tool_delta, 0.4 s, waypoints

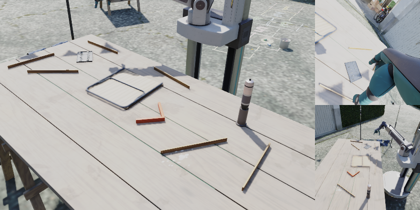R -328 551 1891, 1 100 0, -68 0 -74, 56, tips 15 -4 122, 15 98 120, 6 37 87, -9 31 78, -19 32 71. Base. Camera 853, 1 56 83, 100 -1 0

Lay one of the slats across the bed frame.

R481499580499498497476t500518487i500485490m500500500r500500499l501500500
